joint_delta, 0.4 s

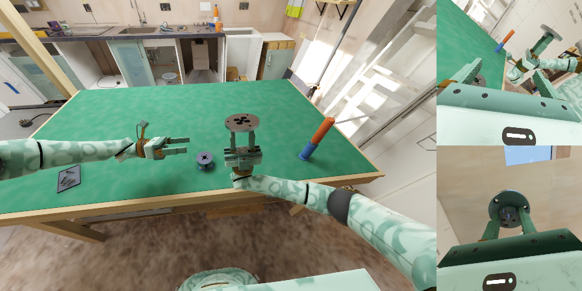R joints 47 26 -76 88 14 113 78, 458 -105 289, 20 9 98, 8 99 -11, 40. L joints 93 36 -126 77 -127 -69 90, 533 72 168, 1 -100 0, -87 -1 50, 110. Torso joints 280. Base. Camera 169 -9 553, 66 -7 -74, -11 -99 0

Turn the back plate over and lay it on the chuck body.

R628612382506507290630490 L500500500502500502499500 B500500500
